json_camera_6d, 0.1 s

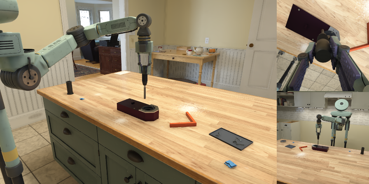R 33 -118 1009, 2 95 32, 97 5 -23, 30. Base. Camera 1222, -1 -95 -32
{"arm": {"position": [0.033, -0.118, 1.009], "rotation": [0.230, -0.318, 0.920, 0.973, 0.051, -0.226], "gripper": 0.030}, "base": [0.000, 0.000, 0.000]}

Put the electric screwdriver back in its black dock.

{"arm": {"position": [-0.008, -0.147, 1.027], "rotation": [0.230, -0.315, 0.921, 0.973, 0.056, -0.223], "gripper": 0.000}, "base": [0.000, 0.000, 0.000]}
